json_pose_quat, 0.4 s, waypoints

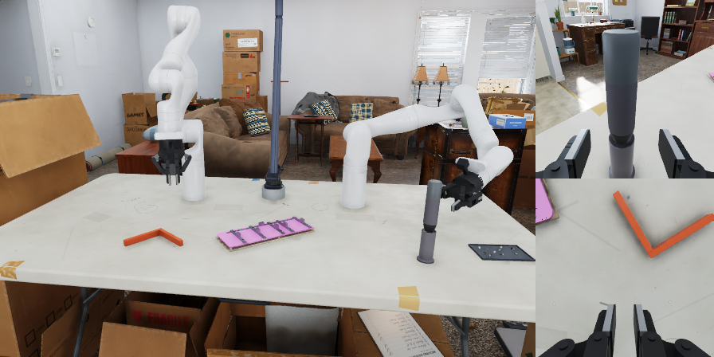R 392 -288 185, 0 0 -100, 34 -94 0, 17. L 453 554 160, 68 -69 -26, -71 -70 1, 62. Camera 1583 190 542, -95 -13 -28, -13 99 0
{"right": {"position": [0.392, -0.288, 0.185], "rotation": [0.000, -0.985, -0.175, -0.002], "gripper": 0.017}, "left": {"position": [0.453, 0.554, 0.160], "rotation": [0.238, 0.734, -0.304, 0.560], "gripper": 0.062}}

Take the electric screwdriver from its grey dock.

{"right": {"position": [0.400, -0.330, 0.192], "rotation": [-0.001, -0.987, -0.159, -0.002]}, "left": {"position": [0.460, 0.549, 0.157], "rotation": [0.235, 0.733, -0.305, 0.562]}}
